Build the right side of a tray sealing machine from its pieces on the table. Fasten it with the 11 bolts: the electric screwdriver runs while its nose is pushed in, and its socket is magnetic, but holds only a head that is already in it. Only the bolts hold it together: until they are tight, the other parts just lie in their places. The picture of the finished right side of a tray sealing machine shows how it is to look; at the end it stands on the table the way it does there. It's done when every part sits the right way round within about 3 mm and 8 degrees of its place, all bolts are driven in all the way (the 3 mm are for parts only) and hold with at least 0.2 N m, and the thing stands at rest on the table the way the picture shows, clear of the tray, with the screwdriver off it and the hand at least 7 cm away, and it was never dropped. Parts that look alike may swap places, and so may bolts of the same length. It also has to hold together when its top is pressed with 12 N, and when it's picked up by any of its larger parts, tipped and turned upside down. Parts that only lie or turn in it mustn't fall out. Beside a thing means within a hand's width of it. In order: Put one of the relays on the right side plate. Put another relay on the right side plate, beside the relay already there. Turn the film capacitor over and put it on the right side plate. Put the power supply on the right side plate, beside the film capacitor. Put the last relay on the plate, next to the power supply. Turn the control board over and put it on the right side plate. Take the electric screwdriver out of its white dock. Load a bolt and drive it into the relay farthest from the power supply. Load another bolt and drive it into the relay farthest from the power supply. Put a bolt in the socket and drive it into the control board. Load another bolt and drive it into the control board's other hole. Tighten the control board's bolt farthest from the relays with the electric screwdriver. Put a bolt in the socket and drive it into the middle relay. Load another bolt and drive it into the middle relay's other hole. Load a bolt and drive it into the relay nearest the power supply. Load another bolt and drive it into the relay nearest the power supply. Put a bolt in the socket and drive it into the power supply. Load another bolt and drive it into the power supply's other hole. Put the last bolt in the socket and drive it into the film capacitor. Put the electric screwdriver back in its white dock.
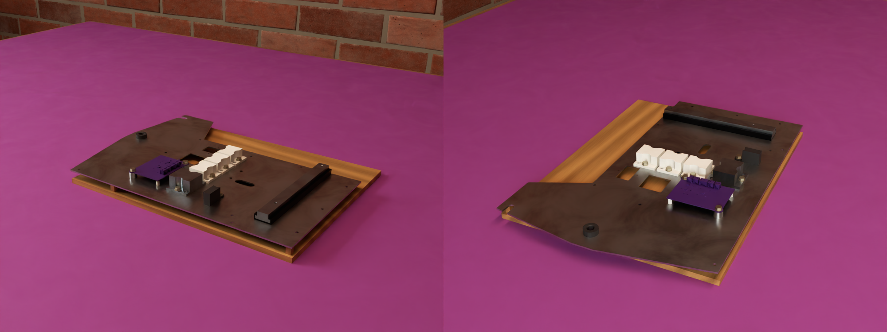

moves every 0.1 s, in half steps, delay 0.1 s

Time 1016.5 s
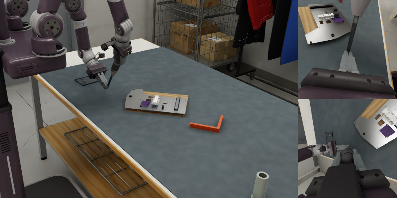C527 R466655657487585551567546441036e449544611 L450698671554561443428499431001e404595696

R498498501
R497494499
R497496499
R497498499
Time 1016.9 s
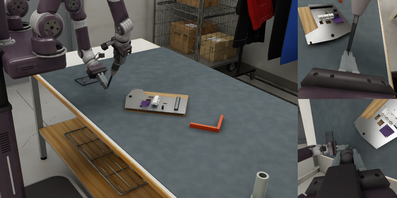C527 R467654657487585551567546441036e449543611 L450698671554561442428499431002e404595696

hold
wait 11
R496500502
R496504502
R495504503
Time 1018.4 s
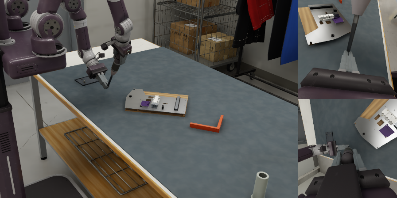C527 R467654657487585551567546441036e449543610 L450698671554561442428499431002e404595696

R496504502
R496502502
R496502502
hold
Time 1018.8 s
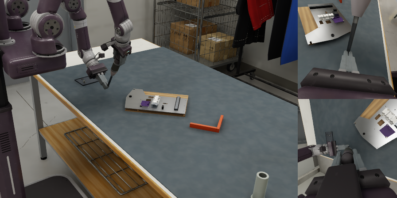C527 R466655657487585551567546441036e449544611 L450698671554561442428499431001e404595696

hold
R496498500
R499494498
hold
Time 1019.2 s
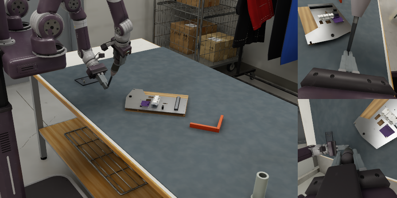C527 R466655657487585551567545441036e449543611 L450698671554561442427499431002e404595696

R498498501
hold
hold
hold
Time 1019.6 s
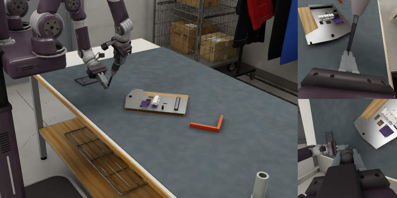C527 R467654657487585551567546441036e449543610 L450698671554561442428499431002e404595696

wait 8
L499498498499500498514
L499498498499500498508
hold
hold
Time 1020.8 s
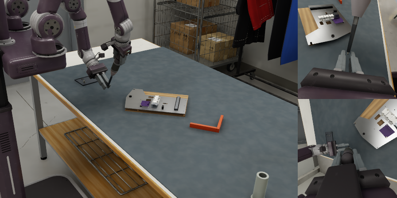C527 R467655657487585551567546441036e449544611 L450698671555561442428500431010e404596696

hold
hold
R499492498
R501482493
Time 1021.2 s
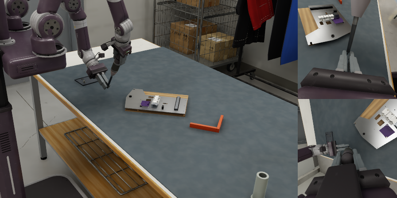C527 R467655657487585551567546441036e449543611 L450698671555560442428500431010e404596696

R506474489
R507476490
R504480494
hold
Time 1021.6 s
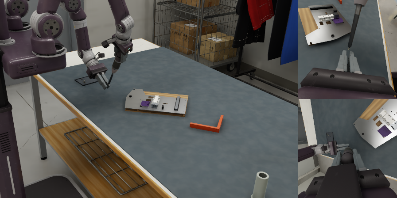C527 R468651655487585551567546441036e448541609 L450698671555560442428500431009e404596696

hold
hold
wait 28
L499498498500500500506
hold
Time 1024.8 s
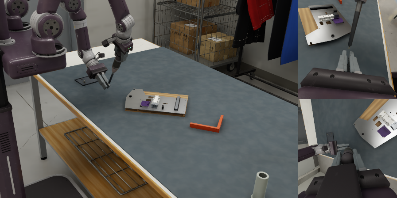C527 R468650655487585551567546441036e448540608 L450698671555560442428500431016e404596696

L498498501500500500504
L491494509
L479486521502502499504
R507492497 L475484531509508496500
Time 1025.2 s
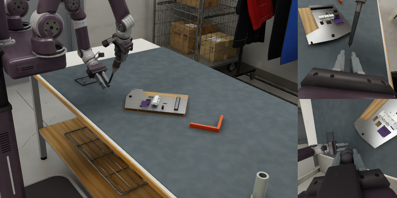C527 R468650655487585551567546441036e448540608 L449697672555561442427500431024e403595696

R520484495500500500500 L475486538519516489500
R539482493494504496500 L480492538530526484500
R558486491488506492500 L486498537539534480500
R569494492482510489500 L490500535544538480500
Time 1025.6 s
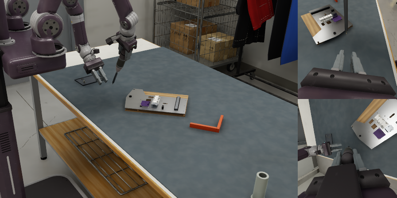C527 R477648654490588547567541438035e450539608 L444695682552566446417522448024e399590701

R573502495477514484500 L491500537544540480500
R573504497475516479500 L491500537542542481500
R573502495475516479500 L489500538541544483500
R573502495476516480500 L488502536540544486500
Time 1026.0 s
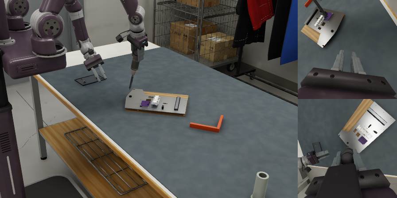C527 R491649653505595532564521426035e452539611 L442695689547574452412544481024e397588701

R571504496477516480500 L488502536540544486500
R556514498483512482500 L488500536538546487500
R536522501492508486500 L489498538538548487500
R513526500497504493500 L488500536536548488500
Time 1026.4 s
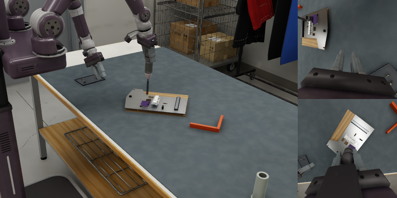C527 R505652652520597516558501418036e456542617 L440696697540582460419552526024e395585701

R502522499 L488500536535548490500
R497512499 L488500536534550493500
L488500536534550493500
L487498539532550494500
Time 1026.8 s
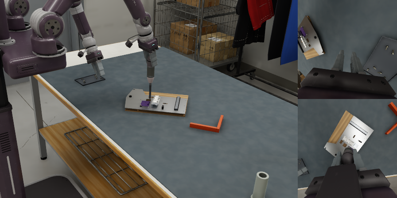C527 R506657652522596515557499418036e458546619 L437696707533590470445544571024e394583702

L487498539531552495500
L489500538531554497500
L488500536530554499500
L488500536529554500500
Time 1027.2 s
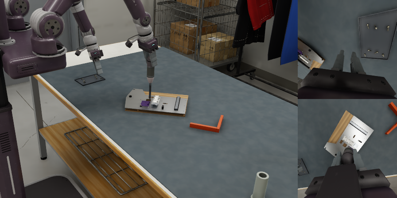C527 R506657652522596515557499418036e458546619 L435697715525595480481526595024e394582702

L489500538529554500500
L489500538527554501500e500506500
Re503500503 L486502537524552504500
L484516538520542504500
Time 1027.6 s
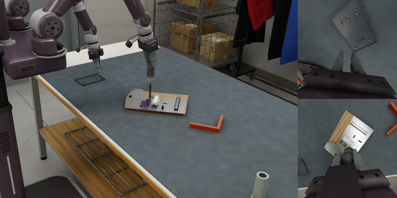C527 R506657652522596515557499418036e458547619 L433697723519597488517509598024e393583703

L485534540512528503500
L487542534508514503500
L493530523504506500500
L496516511
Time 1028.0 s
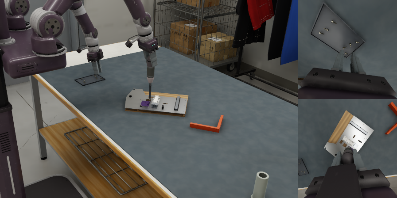C527 R506657652522596515557499418036e458546619 L431704731515599493536501593024e394589706

L496504502
L497500497
hold
hold
